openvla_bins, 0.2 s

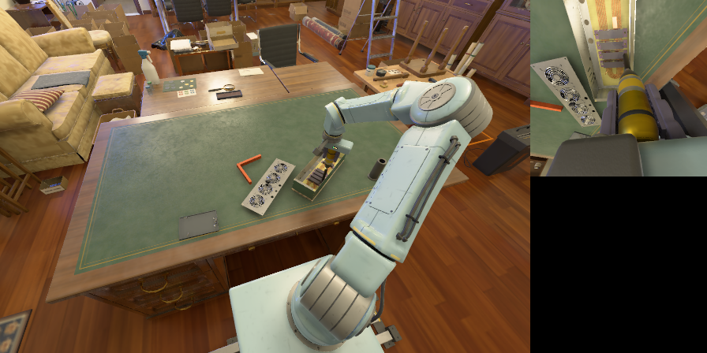R 242 -83 847, 0 64 77, 87 37 -32, 32. Base. Camera 1526, 0 -65 -76

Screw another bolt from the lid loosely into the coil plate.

128 129 130 128 128 128 0 128 128 128
